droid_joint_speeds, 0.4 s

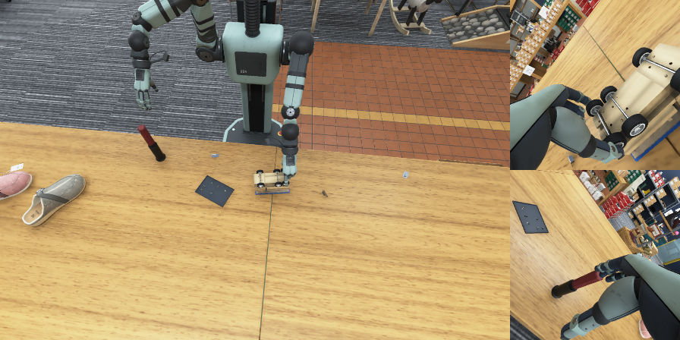R joints 165 -11 -56 114 -52 -24 -10, 432 -360 286, 0 0 -100, 100 0 0, 81, tips 13 -10 103, 18 89 104, 3 89 105, -11 90 102. L joints 135 -1 3 93 9 -5 9, 618 203 90, 1 0 -100, -98 -18 -1, 45, tips 12 0 105, 12 -77 105, 5 -38 53, -8 -36 47. Torso joints 605. Base. Camera 1100 144 983, -48 -7 -87, -12 99 -1

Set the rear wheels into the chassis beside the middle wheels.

[0.00, 0.00, 0.00, 0.00, 0.00, 0.00, 0.00, 0.00, 0.000, 0.000, 0.000, 0.000, 0.000, 0.000, 0.000, 0.000, 0.000, 0.000, 0.000, 0.000, -0.03, -0.01, 0.00, 0.00, 0.00, 0.04, -0.01, 0.63, 0.000, 0.000, 0.000, 0.000, 0.000, 0.000, 0.000, 0.000, 0.000, 0.000, 0.000, 0.000, 0.000, 0.000, 0.000, 0.000]
